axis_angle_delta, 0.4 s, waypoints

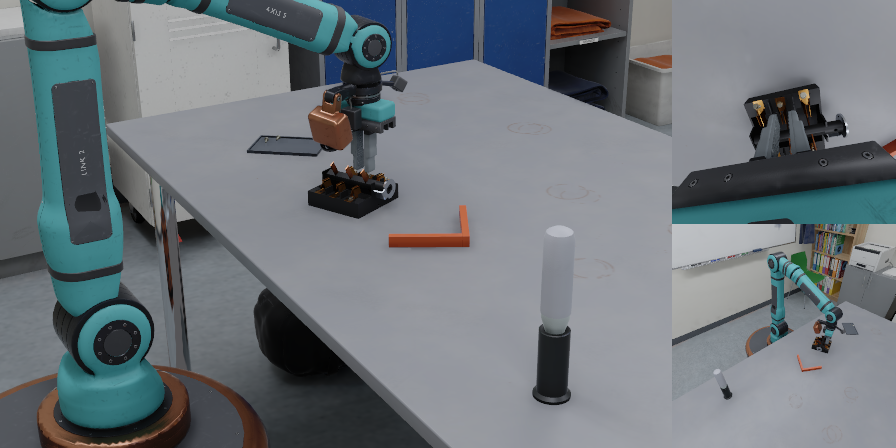R 501 -264 62, 0 0 -100, -15 -99 0, 14. Base. Camera -1161 -1178 764, 79 47 -40, 49 -87 -3

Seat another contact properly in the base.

position: -0.1 0.2 -0.9; rotation: 0.75 0.43 -0.51 0.1; gripper: 1.7
